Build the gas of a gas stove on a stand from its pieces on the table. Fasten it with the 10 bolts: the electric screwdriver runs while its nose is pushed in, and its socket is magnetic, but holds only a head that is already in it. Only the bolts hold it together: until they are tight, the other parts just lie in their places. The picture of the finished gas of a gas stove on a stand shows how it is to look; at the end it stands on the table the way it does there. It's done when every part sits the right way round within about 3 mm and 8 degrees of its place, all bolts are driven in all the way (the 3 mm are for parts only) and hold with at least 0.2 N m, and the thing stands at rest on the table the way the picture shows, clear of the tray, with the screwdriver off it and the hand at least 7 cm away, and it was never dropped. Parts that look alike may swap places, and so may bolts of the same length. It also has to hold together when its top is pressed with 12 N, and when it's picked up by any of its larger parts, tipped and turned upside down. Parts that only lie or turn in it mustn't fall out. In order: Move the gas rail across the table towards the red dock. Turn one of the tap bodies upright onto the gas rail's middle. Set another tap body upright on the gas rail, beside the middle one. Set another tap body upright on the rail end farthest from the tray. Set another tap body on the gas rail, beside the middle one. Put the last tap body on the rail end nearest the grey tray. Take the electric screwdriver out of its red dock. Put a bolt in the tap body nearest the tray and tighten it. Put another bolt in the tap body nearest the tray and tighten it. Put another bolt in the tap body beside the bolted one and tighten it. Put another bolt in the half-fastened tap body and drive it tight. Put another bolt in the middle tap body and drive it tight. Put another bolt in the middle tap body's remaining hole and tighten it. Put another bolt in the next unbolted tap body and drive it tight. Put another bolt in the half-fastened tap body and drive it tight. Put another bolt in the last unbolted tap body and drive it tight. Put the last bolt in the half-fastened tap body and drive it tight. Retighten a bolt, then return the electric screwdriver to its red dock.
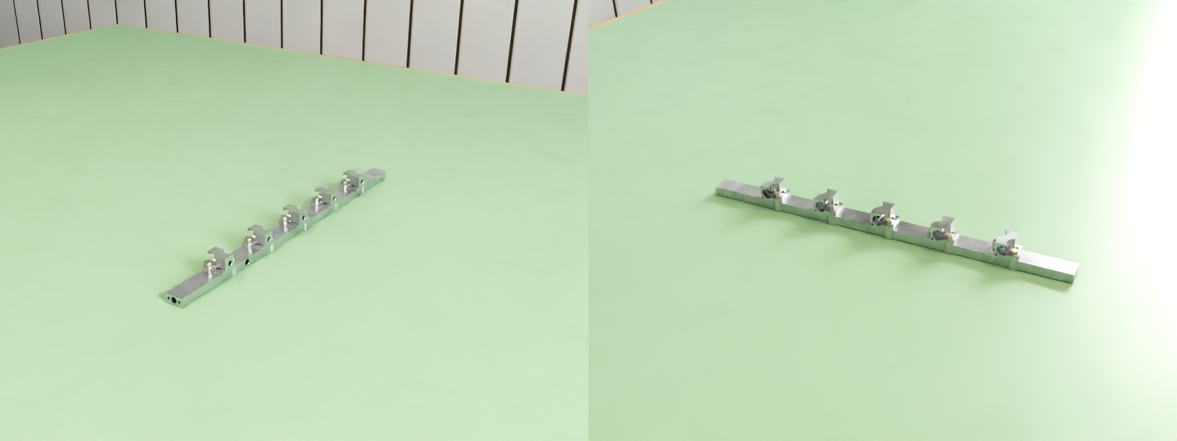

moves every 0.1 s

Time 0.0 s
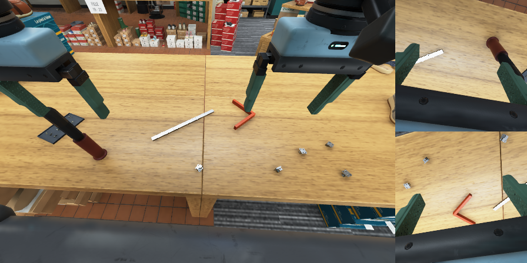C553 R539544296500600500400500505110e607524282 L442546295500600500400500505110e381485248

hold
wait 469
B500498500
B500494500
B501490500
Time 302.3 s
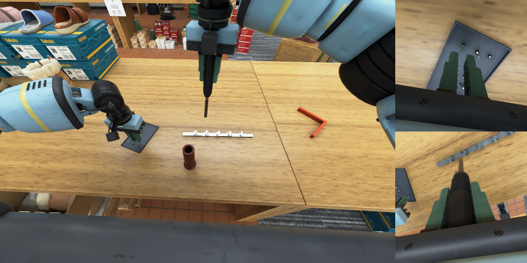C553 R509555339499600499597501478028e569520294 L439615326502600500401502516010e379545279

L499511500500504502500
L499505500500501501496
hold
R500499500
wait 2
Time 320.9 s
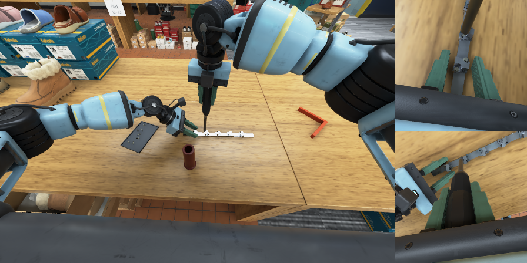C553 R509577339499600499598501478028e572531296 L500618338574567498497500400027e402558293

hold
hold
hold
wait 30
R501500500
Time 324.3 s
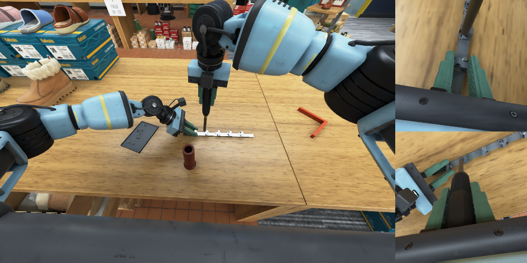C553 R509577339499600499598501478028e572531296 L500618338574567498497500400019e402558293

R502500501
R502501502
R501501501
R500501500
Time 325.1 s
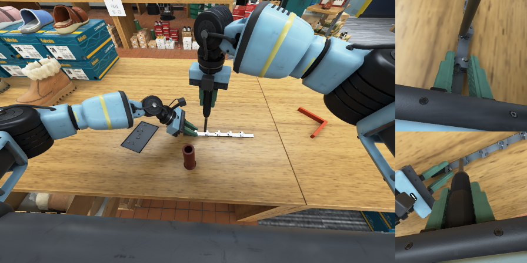C553 R509579339499600499598501478028e573532296 L500618338574567498497500400019e402558293

R500503500
R500503500
hold
R500499500 L500500500
hold
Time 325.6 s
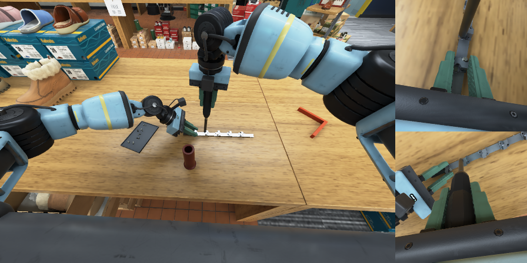C553 R509579339499600499598501478028e573532296 L500618338574567498497500400019e402558293

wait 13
R500501500
R500504500
R500507500
R500507500
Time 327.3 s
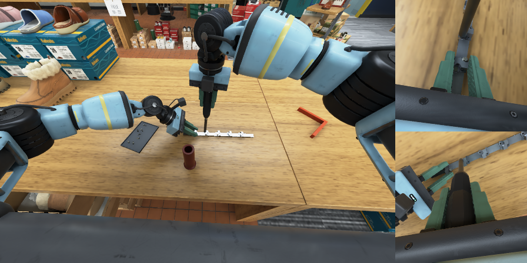C553 R509580339499600499598501478028e573533296 L500619338574567498497500400019e402558293

hold
R500505500
R500506500
R500507500
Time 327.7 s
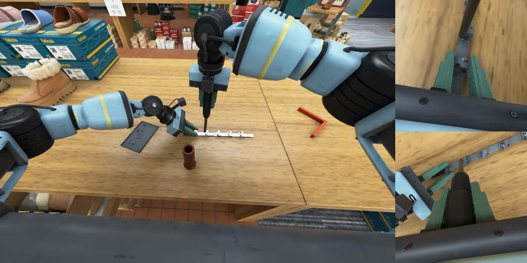C553 R509580339499600499598501478028e573533296 L500619338574567498497500400019e402558293

hold
R500506500
hold
R500507500
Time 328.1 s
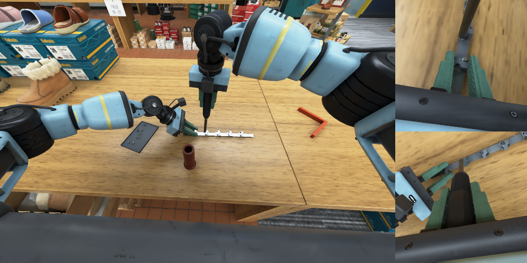C553 R509581339499600499598501478028e573533296 L500619338574567498497500400019e402558293

hold
hold
hold
R500507500
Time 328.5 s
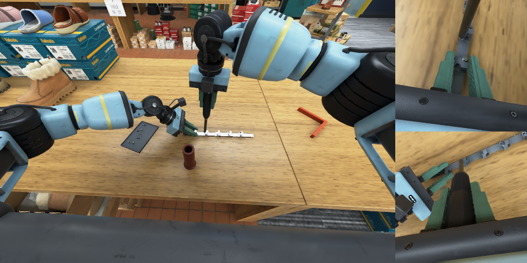C553 R509581339499600499598501478028e573533296 L500619338574567498497500400019e402558293

hold
hold
R500507500
hold
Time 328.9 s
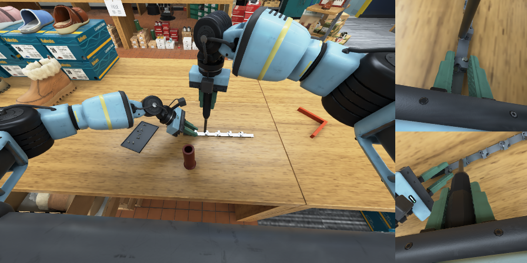C553 R509581339499600499598501478028e573533296 L500619338574567498497500400019e402558293

R500507500
hold
R500507500
hold
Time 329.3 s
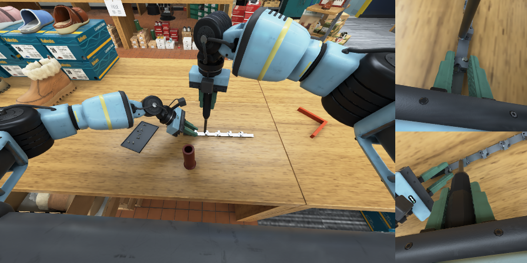C553 R509581339499600499598501478028e573533296 L500619338574567498497500400019e402558293

R500507500
hold
R500507500
hold
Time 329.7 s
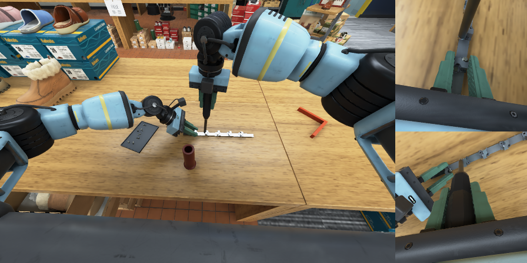C553 R509581339499600499598501478028e573534296 L500619338574567498497500400019e402558293

R500507500
hold
R500507500
hold
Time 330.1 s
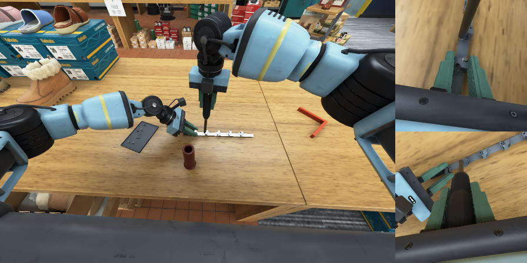C553 R509581339499600499598501478028e573534296 L500619338574567498497500400019e402558293

R500507500
hold
hold
hold
